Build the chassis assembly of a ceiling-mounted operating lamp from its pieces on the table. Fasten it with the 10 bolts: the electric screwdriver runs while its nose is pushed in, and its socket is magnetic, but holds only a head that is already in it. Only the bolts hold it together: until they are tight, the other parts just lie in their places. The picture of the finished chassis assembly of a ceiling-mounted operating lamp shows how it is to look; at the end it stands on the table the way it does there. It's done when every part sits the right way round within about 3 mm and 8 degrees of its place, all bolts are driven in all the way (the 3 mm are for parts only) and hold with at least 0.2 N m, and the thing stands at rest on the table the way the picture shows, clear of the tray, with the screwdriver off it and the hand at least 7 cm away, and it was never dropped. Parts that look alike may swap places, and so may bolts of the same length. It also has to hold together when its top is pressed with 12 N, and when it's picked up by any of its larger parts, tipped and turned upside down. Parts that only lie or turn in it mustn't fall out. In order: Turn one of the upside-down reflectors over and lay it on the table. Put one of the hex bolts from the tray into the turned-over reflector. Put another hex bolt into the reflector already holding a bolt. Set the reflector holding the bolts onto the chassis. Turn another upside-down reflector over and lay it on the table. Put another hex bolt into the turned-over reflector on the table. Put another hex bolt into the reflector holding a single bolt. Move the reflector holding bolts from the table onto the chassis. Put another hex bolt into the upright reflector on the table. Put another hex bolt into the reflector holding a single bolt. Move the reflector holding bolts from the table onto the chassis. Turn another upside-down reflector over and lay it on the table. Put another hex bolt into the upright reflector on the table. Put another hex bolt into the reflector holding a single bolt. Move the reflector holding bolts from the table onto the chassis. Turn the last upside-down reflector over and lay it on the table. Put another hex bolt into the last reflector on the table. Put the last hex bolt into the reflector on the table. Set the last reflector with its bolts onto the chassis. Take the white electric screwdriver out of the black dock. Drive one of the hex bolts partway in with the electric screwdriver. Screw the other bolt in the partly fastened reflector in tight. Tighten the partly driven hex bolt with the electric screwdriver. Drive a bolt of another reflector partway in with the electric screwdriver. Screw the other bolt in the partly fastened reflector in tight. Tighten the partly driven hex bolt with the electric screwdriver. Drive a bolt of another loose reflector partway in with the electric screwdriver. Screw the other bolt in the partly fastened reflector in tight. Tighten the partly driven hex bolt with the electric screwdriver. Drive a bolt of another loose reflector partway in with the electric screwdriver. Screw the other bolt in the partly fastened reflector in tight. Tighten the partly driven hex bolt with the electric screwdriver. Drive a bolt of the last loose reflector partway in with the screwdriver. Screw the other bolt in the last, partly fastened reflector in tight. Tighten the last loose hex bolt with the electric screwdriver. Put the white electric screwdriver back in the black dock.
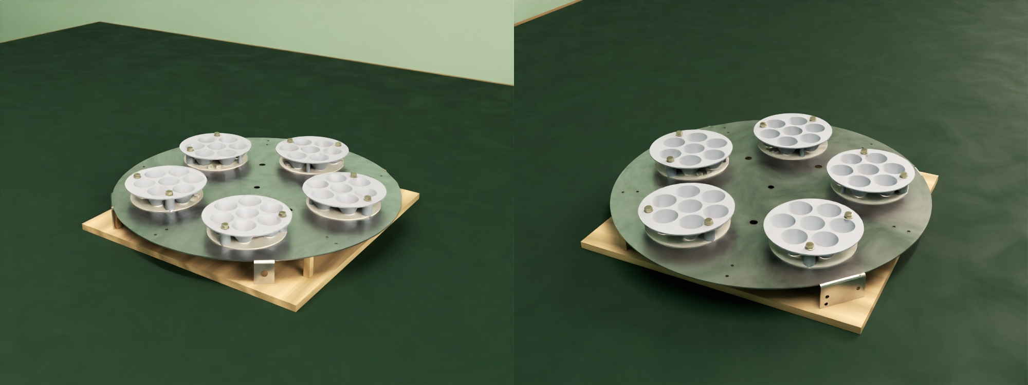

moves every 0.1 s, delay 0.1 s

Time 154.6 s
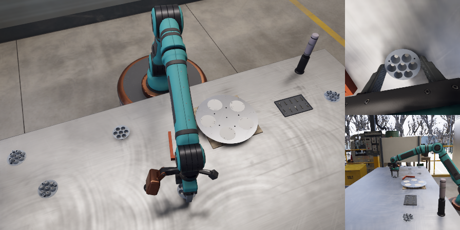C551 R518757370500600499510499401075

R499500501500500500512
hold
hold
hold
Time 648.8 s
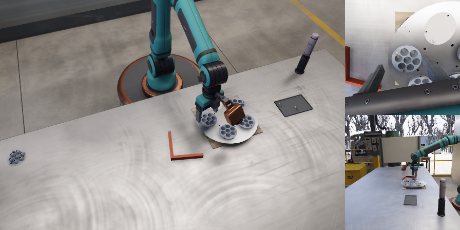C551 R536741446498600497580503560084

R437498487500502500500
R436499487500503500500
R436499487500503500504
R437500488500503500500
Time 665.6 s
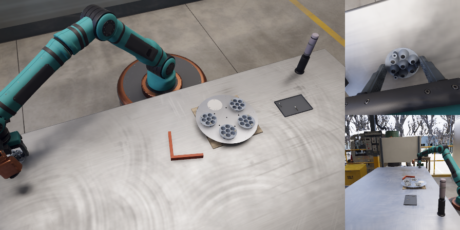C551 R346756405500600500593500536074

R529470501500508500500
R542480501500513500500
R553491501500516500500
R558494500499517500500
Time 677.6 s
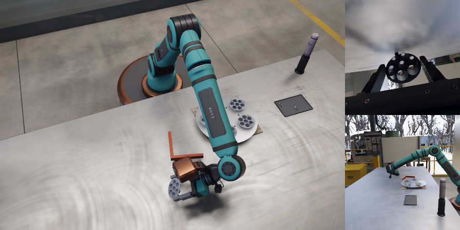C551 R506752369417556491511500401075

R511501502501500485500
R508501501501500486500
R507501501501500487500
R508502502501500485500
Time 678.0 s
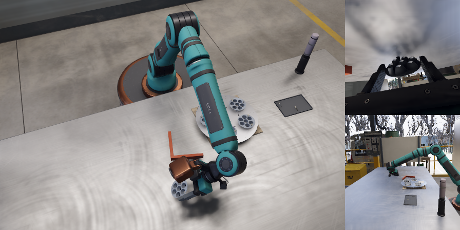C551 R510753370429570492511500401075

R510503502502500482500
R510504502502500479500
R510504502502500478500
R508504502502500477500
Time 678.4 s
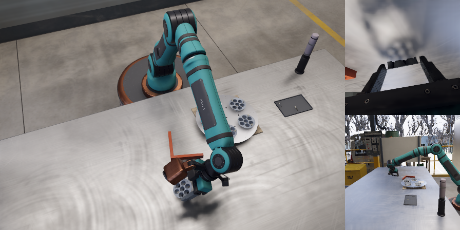C551 R513755370445584494511500401075

R507503501502500477500
R506503501502500477500
R505503501502500477500
R504503501501500478500
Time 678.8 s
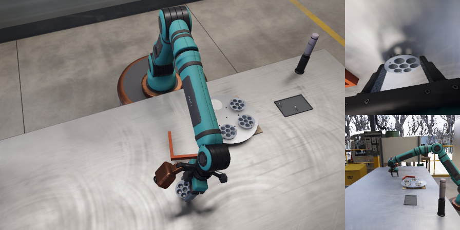C551 R516756370467594496511500401075

R503502501501500479500
R502501501501500482500
R501501501501500486500
R500501501501500491500
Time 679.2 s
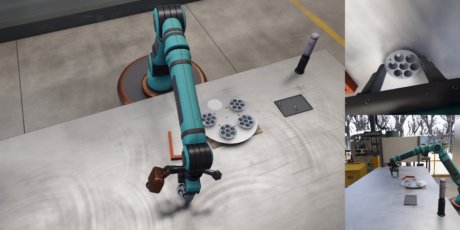C551 R517757370495600499511499401075

hold
hold
hold
hold
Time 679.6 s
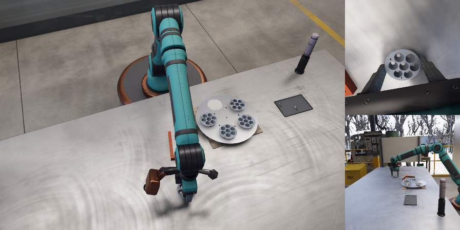C551 R518757370501600499510499401074

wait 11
R498500501500500501514
R498500501500500501512
R499500501
hold
hold
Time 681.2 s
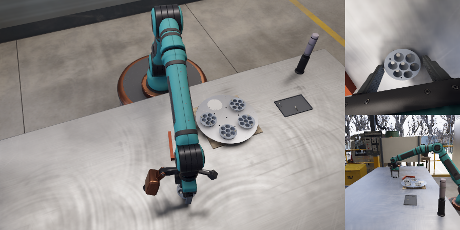C551 R517758370500600499510499401086

hold
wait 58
R499496501
R499490501
R500479501500499500500
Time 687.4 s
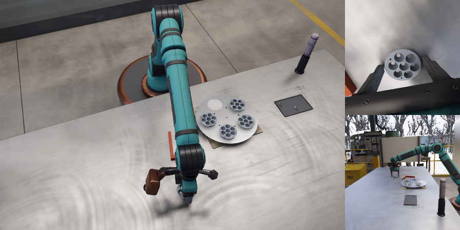C551 R517757370500600499510499401086

R501468502500498500500
R506466506500493499495
R512474511500486499500
R517484515501481498497
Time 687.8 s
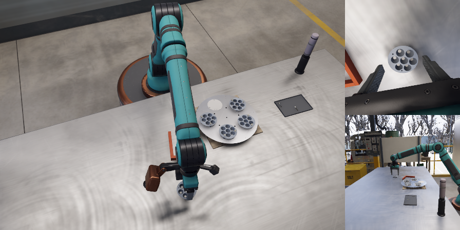C551 R519747371500600499516499401081

R520491517501478498500
R520494518501478497496
R521495518501477497500
R520494518501477498496
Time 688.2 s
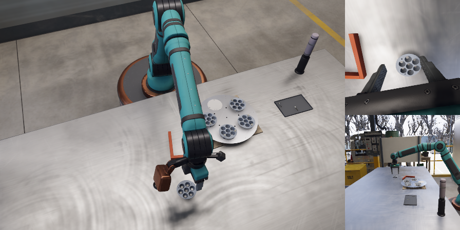C551 R526744377502600501541500409074

R520494518501477498500
R520494518501478498497
R520495518501478498500
R520495517502477498496
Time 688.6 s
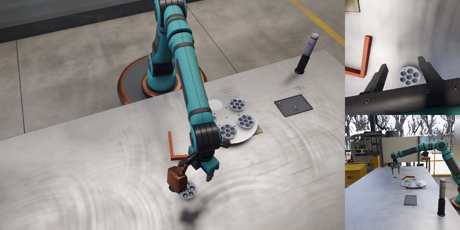C551 R532743382504600503563500422067

R520494518502477498500
R520494518502477498496
R520494519502478498500
R519494518502478498497
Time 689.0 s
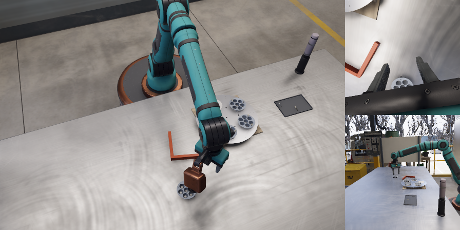C551 R540741389504600506584500446059

R519495518502478498500
R519495518502477499496
R518494518503477499500
R519494518503477499496
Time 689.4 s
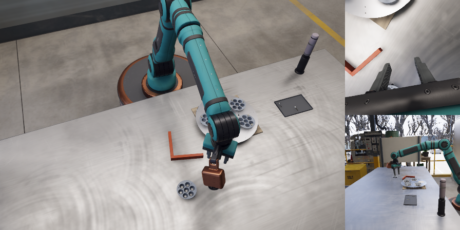C551 R547740395503599510596500472052

R519494518502478499500
R518494518502478500497
R518493518502478500500
R518493518503477500496
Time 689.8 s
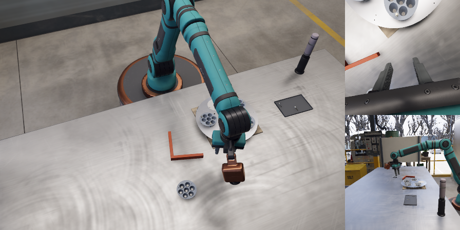C551 R554739402500599513600500500045

R518494518503477500500
R519495518503477500497
R518495517502478500500
R519495517502478500497
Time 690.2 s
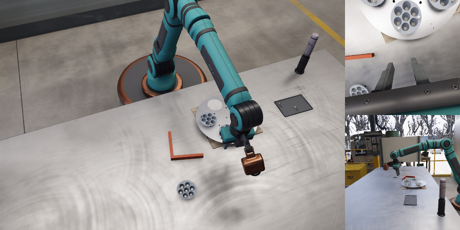C551 R561737408495599516596500528038

R518495517502478500500
R519496518502477501497
R518496518502477501500
R518496517502478501497
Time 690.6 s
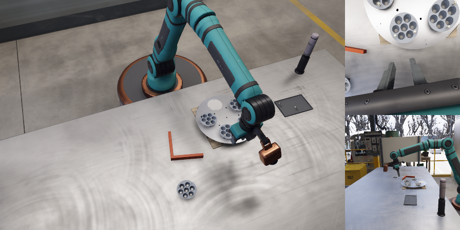C551 R568736414489598516584500554032

R518496517502478501500
R518497517502478502500
R519498517502477502500
R519498517502477502497
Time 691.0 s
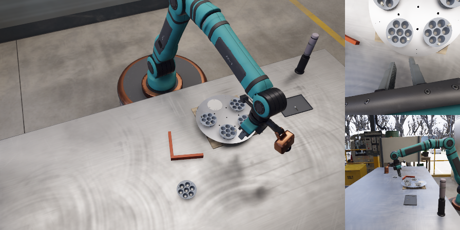C551 R575735419483597514566500575029

R519498516502478502507
R518498516501478502500
R518499516501478502500
R519499516501477501497
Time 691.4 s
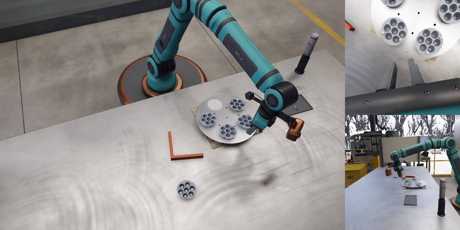C551 R582735425476597510542501591026

R519499516501477501507
R519499516501477502500
R518500516500478502500
R518501516500478502500
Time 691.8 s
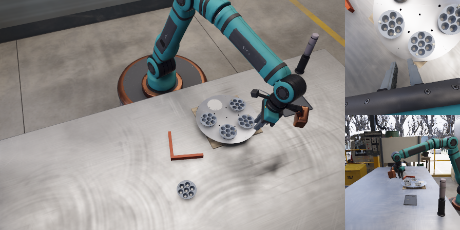C551 R589735431472596504514500599023

R518501516500478502500
R519501516500477502500
R520501515500477502500
R520502516499477502500
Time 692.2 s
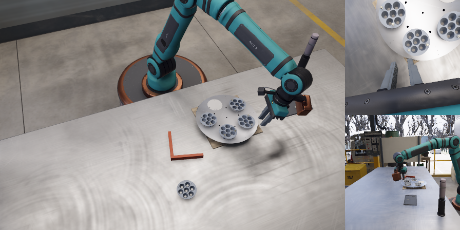C551 R596736436469595495486500599023

R520502515499478502500
R519502516499478502500
R520502515499478502500
R520502515499477502500
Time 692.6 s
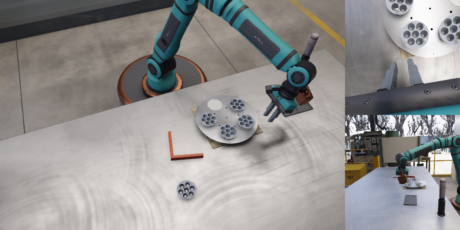C551 R603738441469594486459500591023

R521502515499477502500
R520502515499477501500
R520502515499478501500
R520502515498478501500
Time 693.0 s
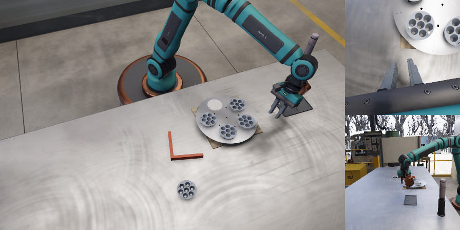C551 R611739446472593476435500576023

R521502515498477501500
R521503516498477501500
R521502516498477501500
R521502516498478501500
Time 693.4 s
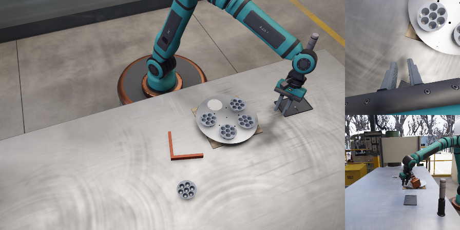C551 R618740451478592468418500557023

R522502516498477501500
R522502515498477500500
R522502516498477500500
R522502516498477500500
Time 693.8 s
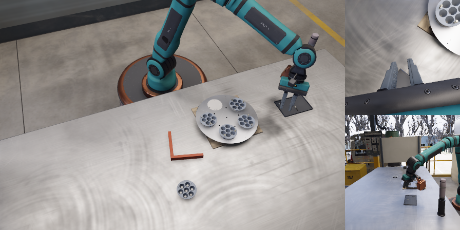C551 R627742457488591459404500528023

R522502516498477500500
R522502516497477500500
R522503517497478500500
R522502517498478499500
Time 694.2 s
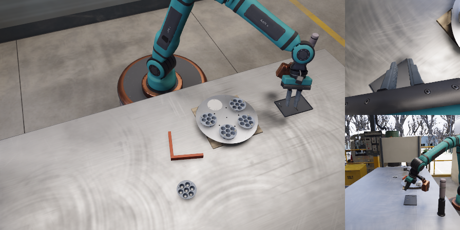C551 R634743462498589455400500504023

R522502517498477499500
R520505516498478499500
R518512514498482499500
R513519510499487499500
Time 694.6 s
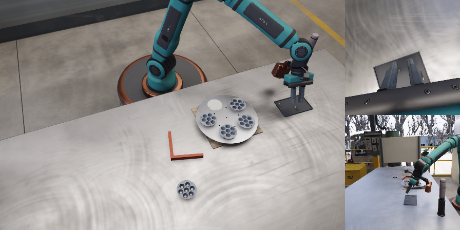C551 R643745469513588454404500473023

R507524507
R502520504
R500512502
R499505501
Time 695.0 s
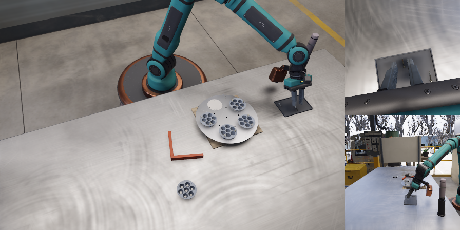C551 R646753471517587455406500465023

hold
R500500501
hold
hold
